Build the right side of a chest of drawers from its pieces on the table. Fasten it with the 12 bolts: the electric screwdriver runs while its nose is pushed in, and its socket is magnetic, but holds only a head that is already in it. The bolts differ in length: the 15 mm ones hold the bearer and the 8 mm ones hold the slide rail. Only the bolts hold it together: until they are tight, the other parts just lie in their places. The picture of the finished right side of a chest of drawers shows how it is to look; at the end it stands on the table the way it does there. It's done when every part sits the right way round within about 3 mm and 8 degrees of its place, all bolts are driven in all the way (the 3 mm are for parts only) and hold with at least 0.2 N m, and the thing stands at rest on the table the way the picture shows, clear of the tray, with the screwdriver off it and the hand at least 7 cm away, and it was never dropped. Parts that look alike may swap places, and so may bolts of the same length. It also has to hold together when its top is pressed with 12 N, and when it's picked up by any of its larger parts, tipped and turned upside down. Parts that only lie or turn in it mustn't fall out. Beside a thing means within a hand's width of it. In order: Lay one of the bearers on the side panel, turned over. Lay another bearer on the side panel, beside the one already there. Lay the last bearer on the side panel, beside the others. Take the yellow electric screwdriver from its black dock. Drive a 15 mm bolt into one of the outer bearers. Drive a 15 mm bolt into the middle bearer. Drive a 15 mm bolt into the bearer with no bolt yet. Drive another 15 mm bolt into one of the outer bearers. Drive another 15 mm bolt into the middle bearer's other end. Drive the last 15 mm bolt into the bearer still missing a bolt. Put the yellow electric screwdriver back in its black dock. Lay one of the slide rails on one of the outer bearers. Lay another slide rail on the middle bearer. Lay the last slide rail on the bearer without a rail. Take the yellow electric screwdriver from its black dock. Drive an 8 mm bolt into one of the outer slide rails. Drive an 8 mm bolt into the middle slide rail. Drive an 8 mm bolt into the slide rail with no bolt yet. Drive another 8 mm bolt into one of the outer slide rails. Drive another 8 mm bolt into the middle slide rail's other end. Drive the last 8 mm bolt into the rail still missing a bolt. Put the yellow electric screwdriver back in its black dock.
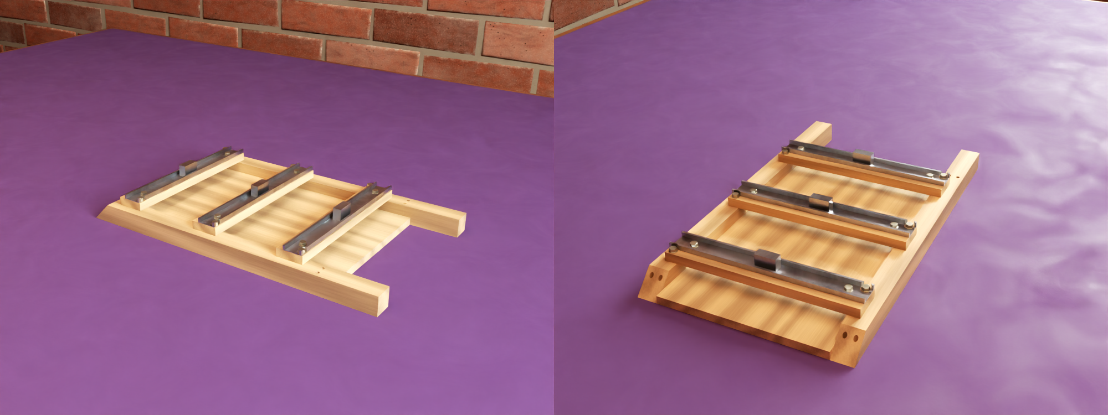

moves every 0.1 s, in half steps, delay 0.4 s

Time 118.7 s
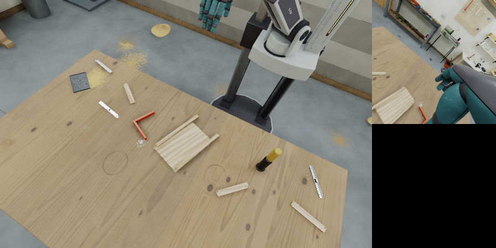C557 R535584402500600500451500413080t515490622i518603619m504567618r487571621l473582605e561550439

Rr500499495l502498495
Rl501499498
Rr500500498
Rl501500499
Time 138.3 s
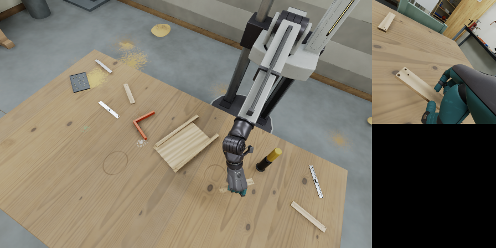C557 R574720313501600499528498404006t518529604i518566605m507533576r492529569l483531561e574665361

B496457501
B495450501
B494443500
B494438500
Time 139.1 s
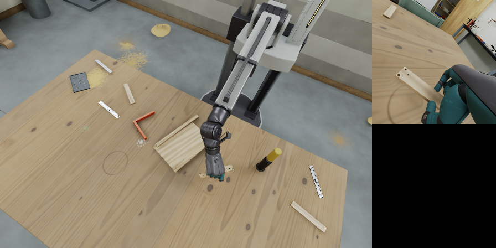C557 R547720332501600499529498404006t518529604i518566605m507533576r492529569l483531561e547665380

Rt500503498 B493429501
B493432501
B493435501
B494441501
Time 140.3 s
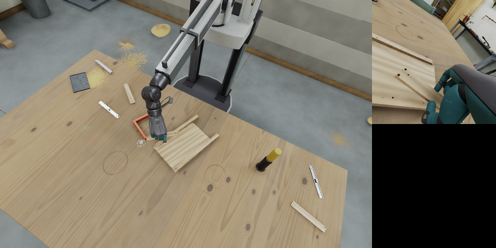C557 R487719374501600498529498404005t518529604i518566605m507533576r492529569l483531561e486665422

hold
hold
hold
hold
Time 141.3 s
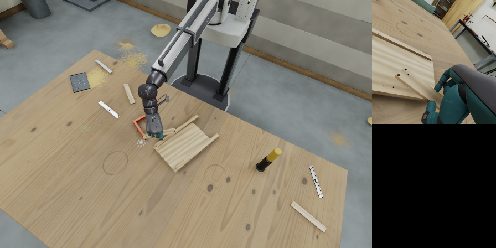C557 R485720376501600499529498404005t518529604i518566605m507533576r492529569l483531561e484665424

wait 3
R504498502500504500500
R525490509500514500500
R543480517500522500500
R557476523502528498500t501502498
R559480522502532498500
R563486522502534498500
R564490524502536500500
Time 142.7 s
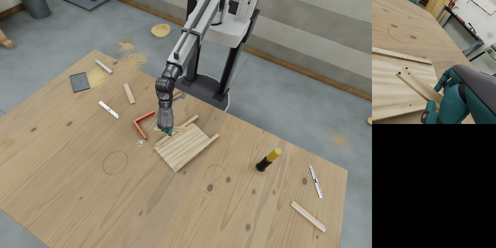C557 R501714382502600499499499400006t519529604i518566605m507533576r492529569l483531561e508660434

R566508524502536498500
R564512524502536498500
R563516522502534500500
R563520522502534500500
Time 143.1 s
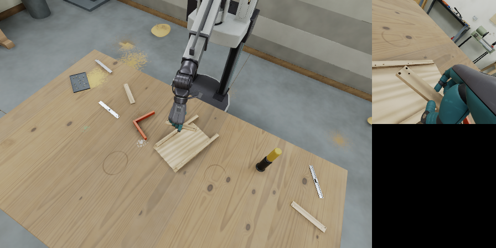C557 R515714387503600500474501403005t519529604i518566605m507533576r492529569l483531561e526659439

R563526522502534498500
R559530522502534498500
R553532521502530498500
R547536519502526498500
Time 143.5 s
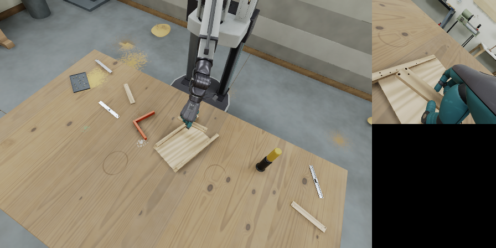C557 R529717392503600500450502413005t519529604i518566605m507533576r492529569l483531561e543661443

R533536514502518498500
R520532507502510498500
R508518504500504500500
hold
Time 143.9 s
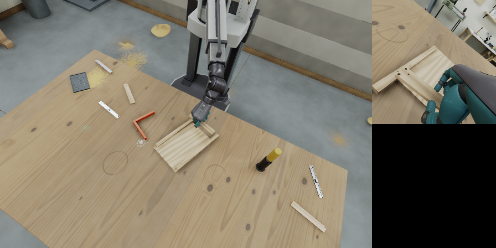C557 R542723397504600500432503427005t519529604i518566605m507533576r492529569l483531561e557667444

R498500500
R498500498
hold
hold
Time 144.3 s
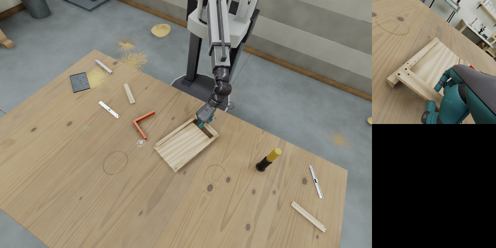C557 R546729399504600500427503432005t519529604i518566605m507533576r492529569l483531561e560670444

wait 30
Rt499502498
hold
hold
Rt499502499
hold
hold
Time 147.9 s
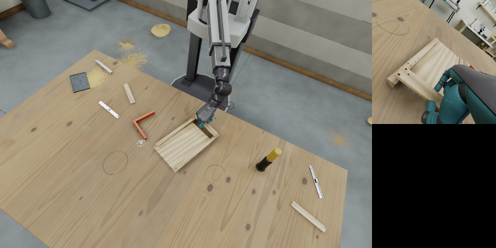C557 R546729399504600500427503432005t519529604i518566605m507533576r492529569l483531561e560670444

hold
hold
hold
hold
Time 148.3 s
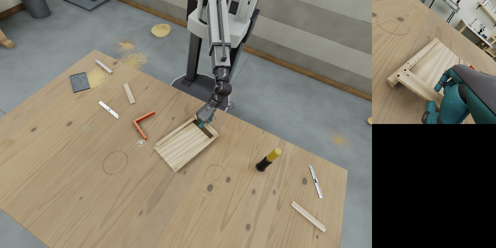C557 R546729399504600500427503432005t518529604i518566605m507533576r492529569l483531561e560670444

hold
hold
hold
Rt500502498
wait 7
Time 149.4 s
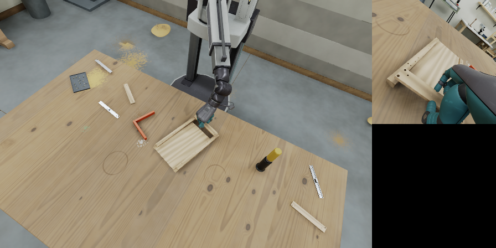C557 R546729399504600500427503432005t518529604i518566605m507533576r492529569l483531561e560670444

hold
hold
hold
hold
hold
hold
hold
hold
hold
Rt500502499
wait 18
Rt501502498
hold
hold
hold
hold
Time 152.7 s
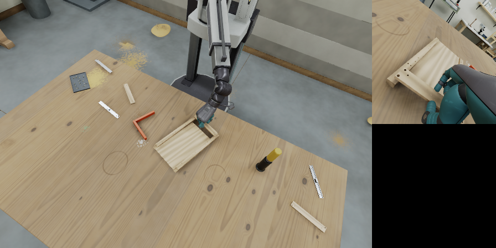C557 R546729399504600500427503432005t518529604i518566605m507533576r492529569l483531561e560670444

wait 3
Rt499502498
hold
hold
Rt499502499
hold
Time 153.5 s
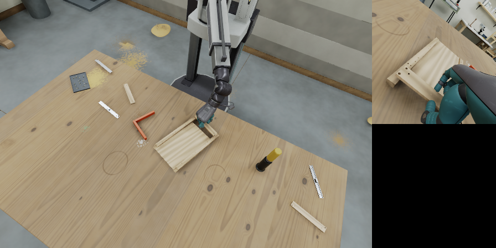C557 R546729399504600500427503432005t519529604i518566605m507533576r492529569l483531561e560670444

hold
hold
hold
hold
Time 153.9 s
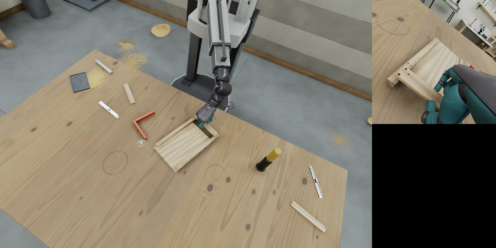C557 R546729399504600500427503432005t519529604i518566605m507533576r492529569l483531561e560670444

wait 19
R496502498500502498500
R496502494498504496500
R496506494
R494508496
R496510498
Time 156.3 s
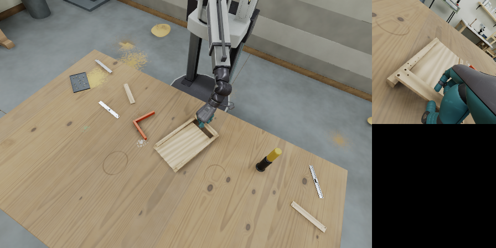C557 R546729398505600500426504432005t518529604i518566605m507533576r492529569l483531561e560670444

R498508498
hold
R498502502
R498502502
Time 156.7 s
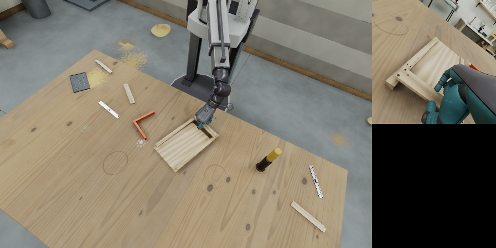C557 R545730398506600499426504433005t518529604i518566605m507533576r492529569l483531561e559672443

R498504502
R498504500
R498500500
hold
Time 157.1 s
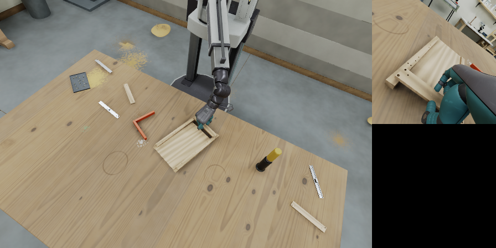C557 R545731398506600499426504433005t518529604i518566605m507533576r492529569l483531561e559672443

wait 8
Rt500501499i500498499r500500499
R496500498t501500500i500501500r500499500
Rt500499500r499500500
Rr500500499
R498500500t500498500i500501500r500500499
Rt500498500
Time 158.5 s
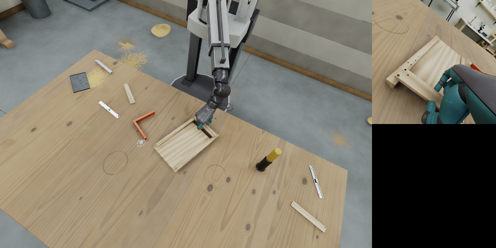C557 R545731398506600499426504433006t519529604i518566605m507533576r492529569l483531561e559673443

Rt499495500i499506500m500500501r500501500
Rt498493501i499508500m500501505r500501503l500500502
Rt498492502i498510500m500502508r499502505
Rm500503508r499501506l500500502
Rm499502506l500500502
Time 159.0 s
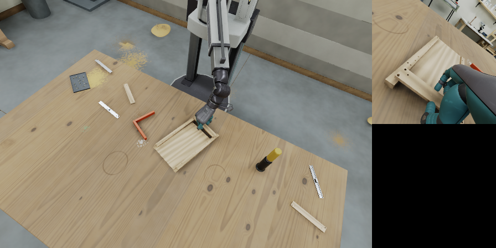C557 R545731398506600499426504433010t518526604i518569606m507533576r492529569l483531562e559673443

Rr500501504l499502507
Rm500501502
Rm500501501
Ri500499500
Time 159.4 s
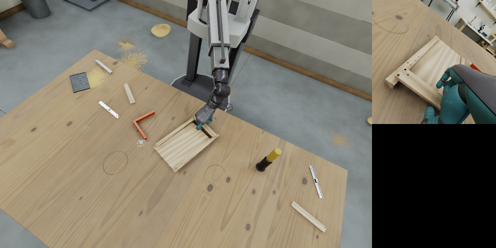C557 R545731398506600499426504433024t517518606i516578606m507535585r491530576l483530564e559673443

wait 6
R498490500
R498474498
R496462500
R496460500
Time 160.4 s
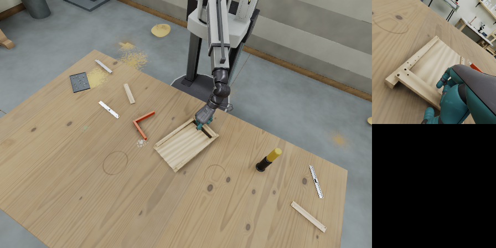C557 R545731398506600499426504433024t517518606i516578606m506536587r492531578l482532570e559673443

R496472500
hold
hold
R498500500
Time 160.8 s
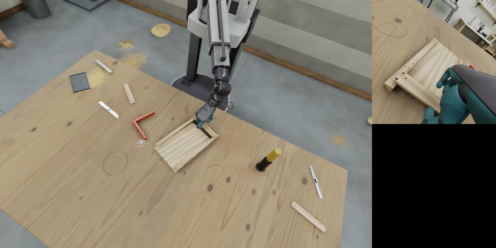C557 R545725398506600499426504433024t517518606i516578606m506536587r492531578l482532570e559667444

hold
hold
hold
hold
hold
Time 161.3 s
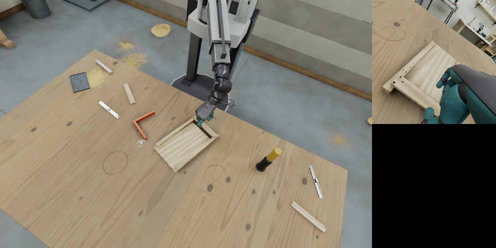C557 R545723398506600499426504433024t517518606i516578606m506536587r492531578l482532570e559666444

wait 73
Rt500498503i499503504
Rt501491509i499512511
Rt501482514i499520513
Rt499477512i500521508
Rt499481507
Rt499489502
Rt499496500
hold
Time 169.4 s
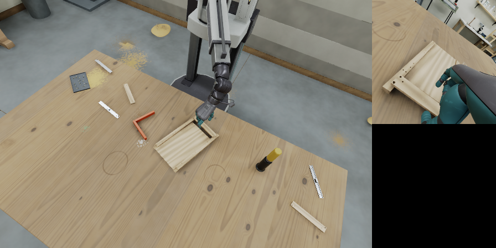C557 R545723398506600499426504433045t518505618i515594618m506536587r492531578l482532570e559666444

hold
hold
hold
hold
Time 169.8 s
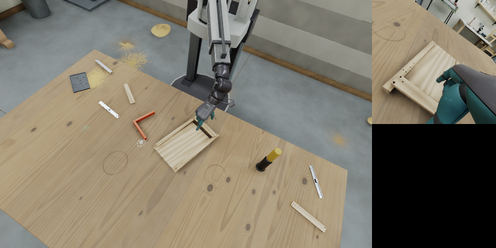C557 R545723398506600499426504433064t516490622i515603619m506536587r492531578l482532570e559666444

R490498507500502502500t499504500i500497501
R479496519498502504500t500508500i500494502
R470496530498500508500t500511500i500491502
R468500536498500508500t500511500i500491502
R472506534498500508500t500511500i500491502
R478514529498500506500t500511500i500496501
R483522521500500504500t500510500i500495501
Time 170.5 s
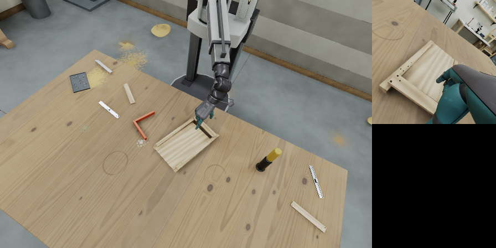C557 R542723400504600498425502434057t515496622i515599620m506536587r492531578l482532570e557666447

R490526509t500507500i500494501
R494522502500502502500t500505500i500491501
R496512500t500504500i500490501
Rt500504500i500494500
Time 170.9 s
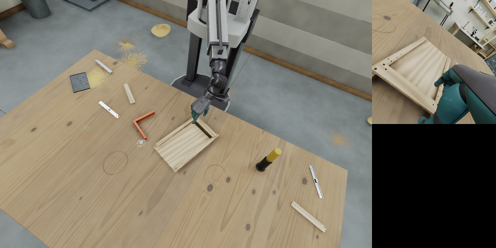C557 R537724407499600497425497434039t515509622i515590622m506536587r492531578l482532570e555668454

Rt500504500i500497500
Rt500504500
Rt500499500i500497500
Rt500499500i500496500
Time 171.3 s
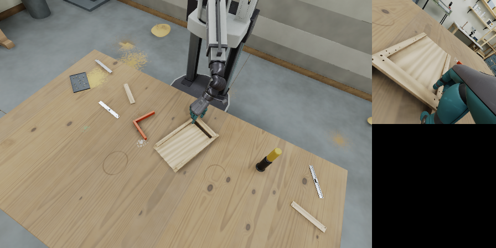C557 R536728408497600497425496434027t515516622i515580623m506536587r492531578l482532570e555671454

Rt500501500
Rt500503500
Rt500506499i500493499m500499499r500500499
Rt501513497i501486498m500498496r500499496l501499497
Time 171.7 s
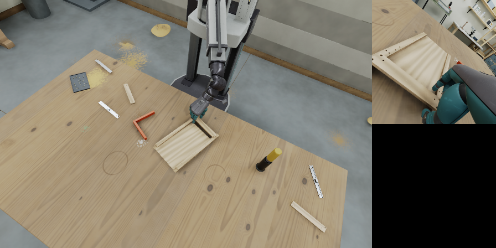C557 R536728408497600497425496434023t515519622i516577623m506536587r492531578l482532570e555671454

Rt499500500i500501500m500500501r500500499l500500501
Rt500496501m500501501
Ri499509501r500500502
Rt500501500i499500500r500500501
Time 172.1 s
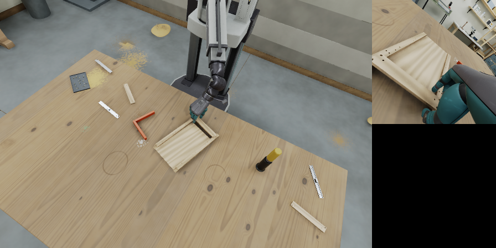C557 R536728408497600497425496434016t515522622i516571623m506536586r492531578l482532570e555671454

Rt500506500i499496500
R498500502i500494500
Rt500505500i500494500
Rt500504500i501493499
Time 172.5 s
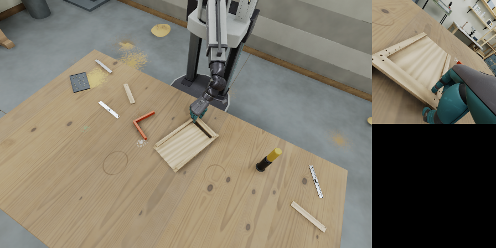C557 R536728408497600497425496434019t515521622i515574623m506536587r492531578l482532570e555671454

Rt500504500i501494499
Rt500501500i500499500
Rt500505498i500495499m500499498r500499497l501500498
R496500500t500506498m500498496r500499496l501499496
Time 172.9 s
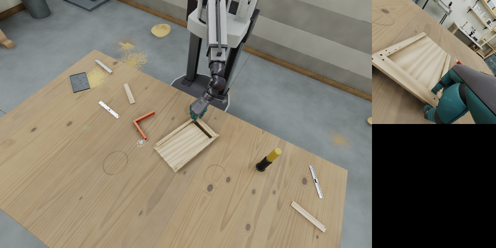C557 R536728408497600497425496434009t515528622i515568623m506536586r492531578l482532571e555671454

Ri501494499m500498496r500499496l502499496
Rm500498496r500499496l501499496
Rm500498496r500499496l501499496
R498498498m500499496r500499496l501500497
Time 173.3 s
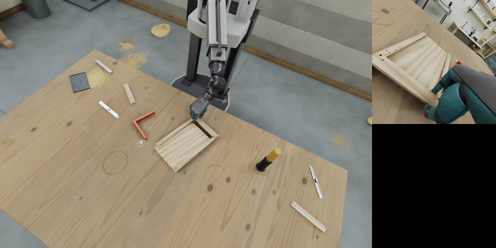C557 R536728408497600497425496434008t515528622i515566623m506536586r492531577l482532569e555671454

Rm500499496r500499496l501500497
Rt501506498m500499496r500499496
hold
Rr500500497
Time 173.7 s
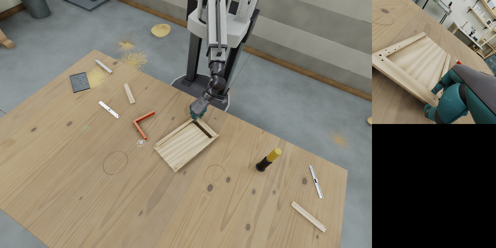C557 R536728408497600497425496434006t515529622i516566623m506534580r492530572l483531563e555671454

Rt501505499
hold
hold
hold
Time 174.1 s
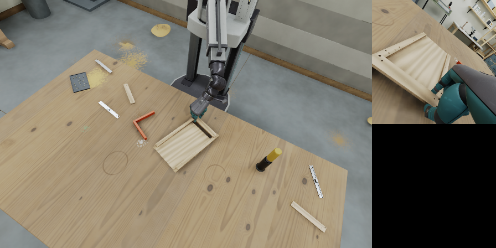C557 R536728408497600497425496434005t515529621i516566623m506533576r492529569l483531561e555671454

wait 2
R500492498
R506464492500498500500
R509438485
R513426479502498498500
R516424473
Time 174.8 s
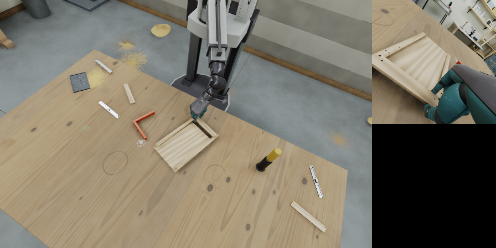C557 R536728408497600497425496434006t515529622i516566623m506533576r492529569l483531561e555670454

R524424465
R532428460
R537436456
R543442453502500502500
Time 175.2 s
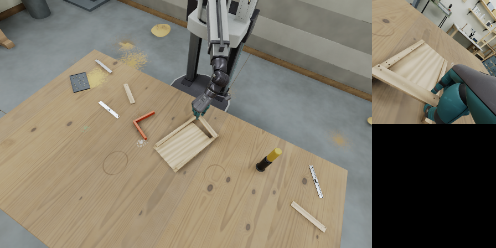C557 R539715405498600498425497433005t515529622i516566623m506533576r492529569l483531561e557658450

R547446453506500506500
R552448459508500508500
R551450477513500511500
R548454499517500515500
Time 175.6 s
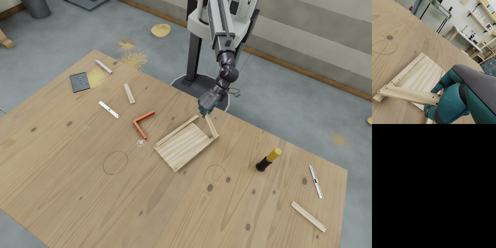C557 R546700396498600498426497433004t516529622i516565622m506533576r492529569l483531561e564647442

R540464528517500515500
R529478550517498515500
R518490571517498513500
R513500581515500511500
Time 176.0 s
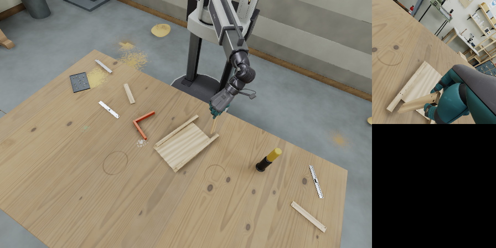C557 R557689390490599506426497433003t516530622i516564622m506533576r492529569l483531561e577638432

R511508581515500513500
R512516569517500513500
R517526547519500515500
R519536523521500517500
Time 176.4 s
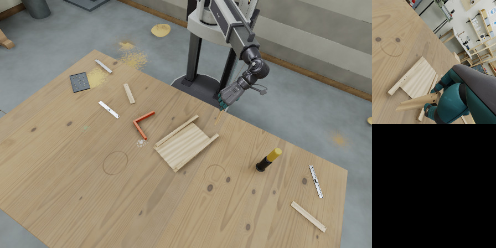C557 R563685402480596517426497432003t516530622i516564622m506533576r492529569l483531561e585637441

R522546497521500517500
R519546485519500515500
R511528487
hold
